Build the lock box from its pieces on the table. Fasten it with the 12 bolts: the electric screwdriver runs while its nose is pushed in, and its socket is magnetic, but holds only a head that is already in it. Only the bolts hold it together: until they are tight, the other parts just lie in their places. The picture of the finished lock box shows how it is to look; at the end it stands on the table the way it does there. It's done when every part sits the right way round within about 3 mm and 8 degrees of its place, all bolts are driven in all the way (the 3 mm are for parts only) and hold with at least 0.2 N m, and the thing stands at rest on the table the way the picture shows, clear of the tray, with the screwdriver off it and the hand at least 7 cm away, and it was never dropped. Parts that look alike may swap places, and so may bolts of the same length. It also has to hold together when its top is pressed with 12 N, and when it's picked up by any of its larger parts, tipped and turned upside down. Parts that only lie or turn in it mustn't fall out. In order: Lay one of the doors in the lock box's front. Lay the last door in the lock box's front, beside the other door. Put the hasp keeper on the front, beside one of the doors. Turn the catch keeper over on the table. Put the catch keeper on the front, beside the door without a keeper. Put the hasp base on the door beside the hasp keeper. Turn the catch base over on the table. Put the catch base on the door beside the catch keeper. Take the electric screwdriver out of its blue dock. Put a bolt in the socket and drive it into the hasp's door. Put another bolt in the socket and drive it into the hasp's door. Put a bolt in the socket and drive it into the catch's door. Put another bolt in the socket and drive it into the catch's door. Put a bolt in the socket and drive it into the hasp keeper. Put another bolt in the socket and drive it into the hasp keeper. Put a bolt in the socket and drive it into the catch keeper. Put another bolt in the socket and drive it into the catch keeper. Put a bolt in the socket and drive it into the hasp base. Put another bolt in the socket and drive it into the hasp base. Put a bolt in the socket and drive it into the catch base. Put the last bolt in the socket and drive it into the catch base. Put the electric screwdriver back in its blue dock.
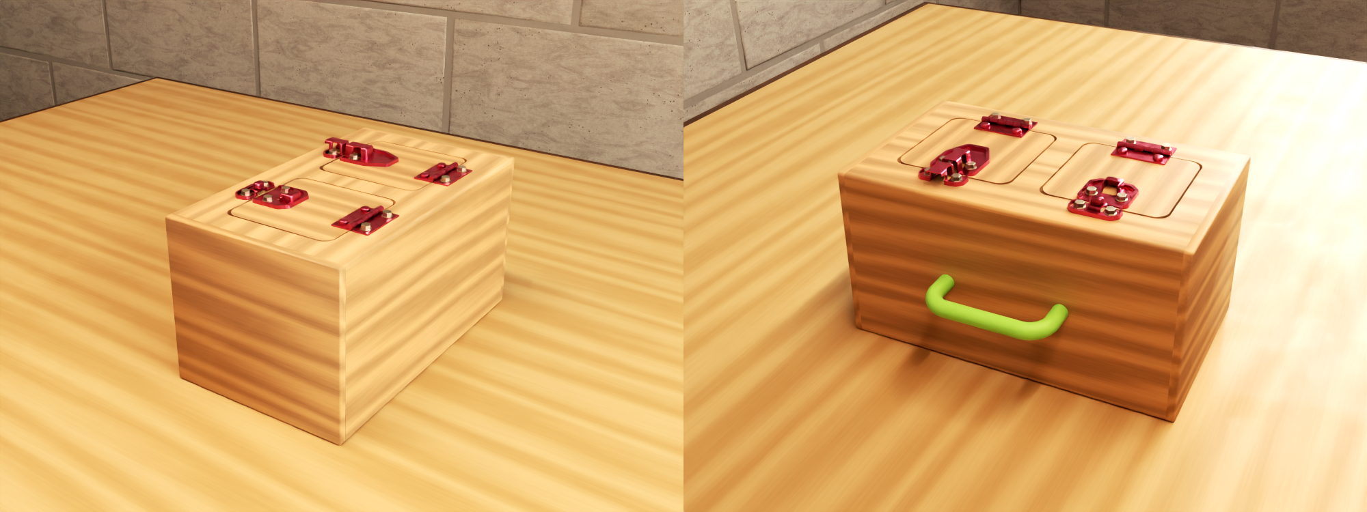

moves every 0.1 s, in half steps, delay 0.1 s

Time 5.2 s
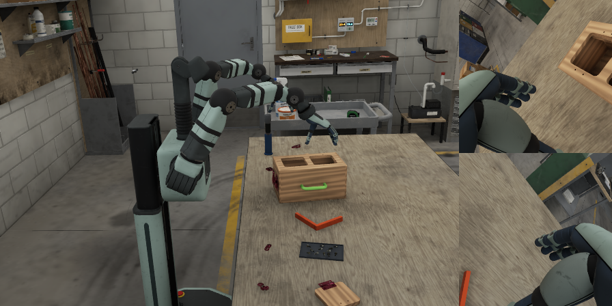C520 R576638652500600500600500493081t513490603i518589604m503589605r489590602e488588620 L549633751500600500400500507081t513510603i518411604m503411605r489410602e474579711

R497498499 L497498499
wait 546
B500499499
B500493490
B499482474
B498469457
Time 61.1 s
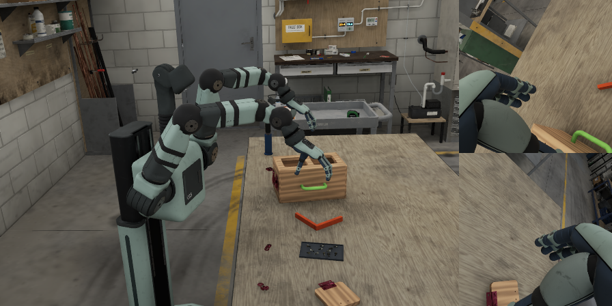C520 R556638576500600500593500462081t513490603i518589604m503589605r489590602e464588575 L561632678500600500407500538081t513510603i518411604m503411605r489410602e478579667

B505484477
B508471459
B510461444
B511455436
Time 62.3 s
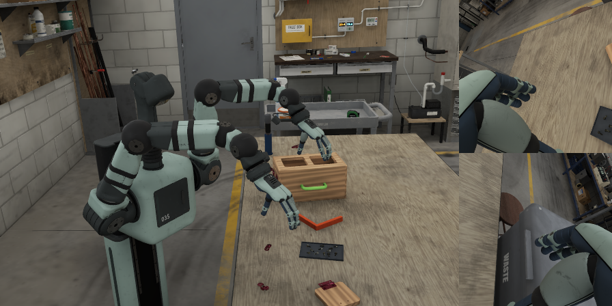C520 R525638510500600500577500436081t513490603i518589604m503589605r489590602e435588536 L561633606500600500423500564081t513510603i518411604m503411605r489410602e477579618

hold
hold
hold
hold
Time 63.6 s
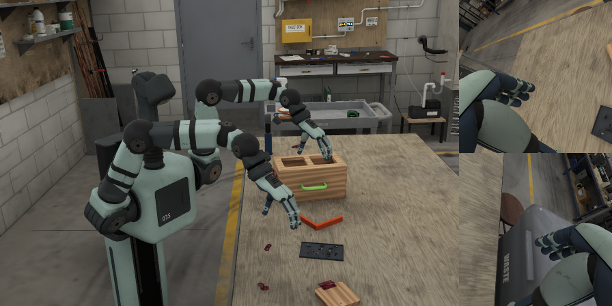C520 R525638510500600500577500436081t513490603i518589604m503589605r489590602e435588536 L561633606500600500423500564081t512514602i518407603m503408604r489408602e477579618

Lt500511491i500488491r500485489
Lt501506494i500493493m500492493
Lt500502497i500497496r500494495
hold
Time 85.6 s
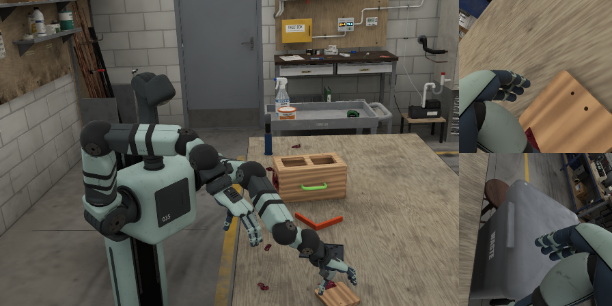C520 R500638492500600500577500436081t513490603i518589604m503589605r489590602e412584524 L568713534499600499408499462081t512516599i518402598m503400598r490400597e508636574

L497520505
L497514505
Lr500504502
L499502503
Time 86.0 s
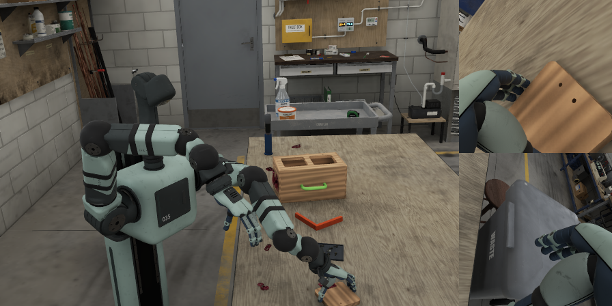C520 R500638492500600500577500436081t513490603i518589604m503589605r489590602e412584524 L568718534499600499408499462081t512517599i518402598m503400598r490400597e509639573

Lm500500501
Li500501501m500501501r500502501
L499500504t500498501
Lt500504499i500499500r500496498
Lr500496498
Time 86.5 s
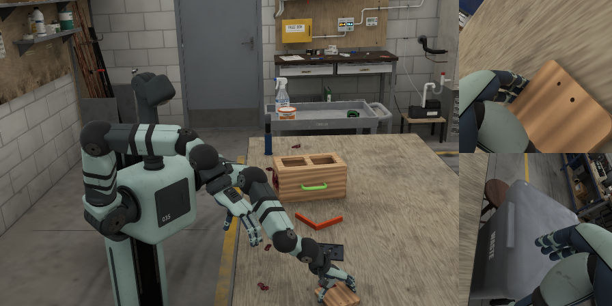C520 R500638492500600500577500436081t513490603i518589604m503589605r489590602e412584524 L568719534499600499408499462081t512517599i518402599m503401599r490404599e509639573

Lt500505498
Lt500502499
Lt500500499
Lt500499500
L499500503m500499501
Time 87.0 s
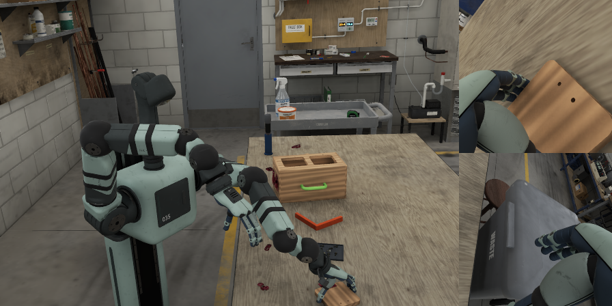C520 R500638492500600500577500436081t513490603i518589604m503589605r489590602e412584524 L568719534500600499408499462081t512521598i518401599m503401599r490401597e509639573

hold
L499500503501500502500
hold
hold
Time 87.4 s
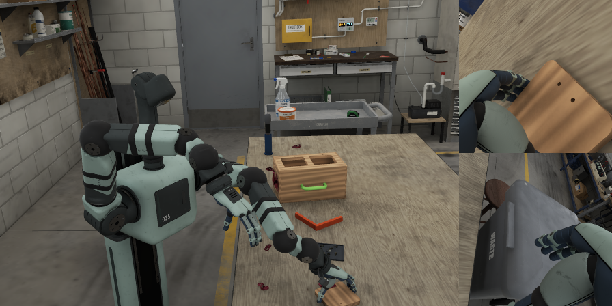C520 R500638492500600500577500436081t513490603i518589604m503589605r489590602e412584524 L568718534499600500408499462081t512520598i518401599m503400600r490401597e509640573

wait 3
Li500501501m500502501r500501500
L501502502t500498501m500502500r500502501
Lt500495502i500504502m500503501
Lt500489504i500507502m500505501
Lt501483505i500510503m500507502r500505503
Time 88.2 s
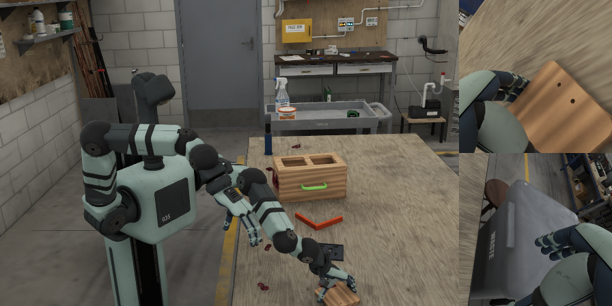C520 R500638492500600500577500436081t513490603i518589604m503589605r489590602e412584524 L568718534499600500408499462081t512518599i517404600m503401600r490402598e509640573

Lt501486504i500507502
Lt501487504i500507503
Li499508503
Lt500488503i499509503m500506502r500504501
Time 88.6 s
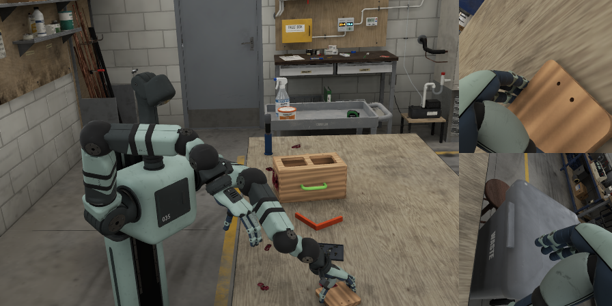C520 R500638492500600500577500436081t513490603i518589604m503589605r489590602e412584524 L568718534499600500408499462081t513514601i518405600m503403600r490404599e509640573

Lt500487503i500510503m501507502
Li500511504m501507503
Lr500502501
Lt499487503
L496504501m500506502
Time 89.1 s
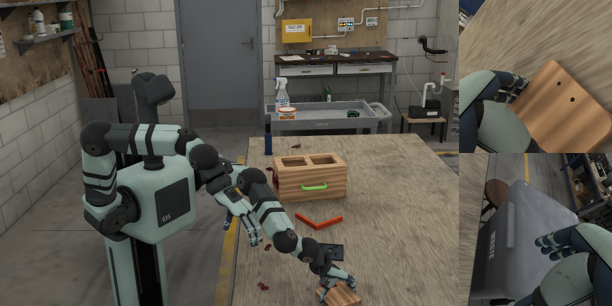C520 R500638492500600500577500436081t513490603i518589604m503589605r489590602e412584524 L568718534500600500408500462081t513513601i518405601m503404601r489405600e509640573

Lr500503501
hold
hold
Lr501503501
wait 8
Li499512503
hold
Lt500488503
hold
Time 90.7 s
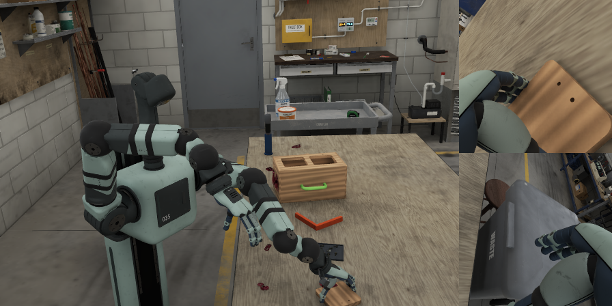C520 R500638492500600500577500436081t513490603i518589604m503589605r489590602e412584524 L568718534500600500408500462081t512514601i518406601m503404601r490405600e509640573

hold
Lm500505501r500503501
hold
Li500511504
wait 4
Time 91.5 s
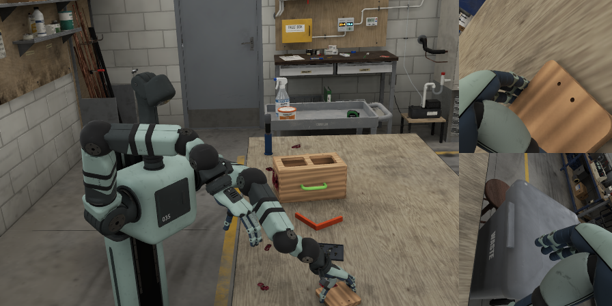C520 R500638492500600500577500436081t513490603i518589604m503589605r489590602e412584524 L568718534500600500408500462081t512514601i517406601m503404601r490405600e509640573

hold
Li499512504
hold
Lt500488503
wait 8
Lt500489503
hold
Lm501505502
hold
Lt500487503i500513504m501506502
hold
Lt499487503
Lr500503501
hold
L496502501
L497496503
L500484506i499514504m500506502
L508466516
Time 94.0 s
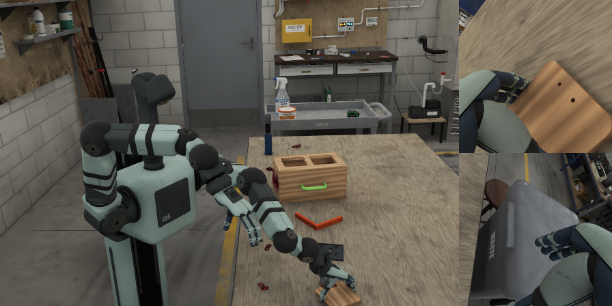C520 R500638492500600500577500436081t513490603i518589604m503589605r489590602e412584524 L568718534499600500408499462081t512514601i518406601m504406602r490406600e509639573

L518444528500502500500t500487503i499513504m500503501
L526428540501504502500m500503501
L532416551503504501500
L536414556503504501500
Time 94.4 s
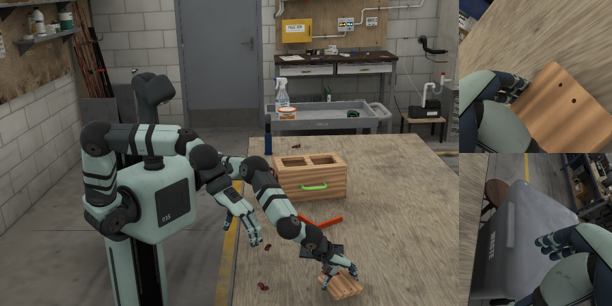C520 R500638492500600500577500436081t513490603i518589604m503589605r489590602e412584524 L572708539499600500407499463081t513514601i518406601m503406602r490406600e512630578

L537412559503504501500
L537412561503504501500
L535412560504504501500t499487503
L534412556504504501500i500514504
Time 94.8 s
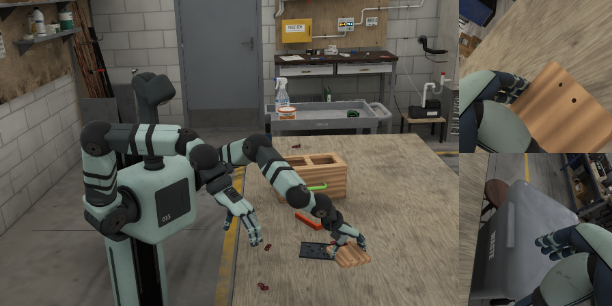C520 R500638492500600500577500436081t513490603i518589604m503589605r489590602e412584524 L581687552498600502406499466081t513514601i517406601m503406602r490406600e514613590

L532418557504504501500r501503501
L528432564503504501500
L524448576503504501500
L520466590504504501500
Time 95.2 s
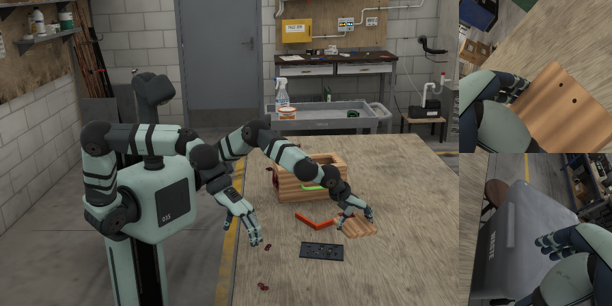C520 R500638492500600500577500436081t513490603i518589604m503589605r489590602e412584524 L587673563497600505405499469081t513514601i518406602m503406602r490406600e514607597

L517482600504506501500
L515492607
L513498609502504499500m499502500
L513502609504504499500
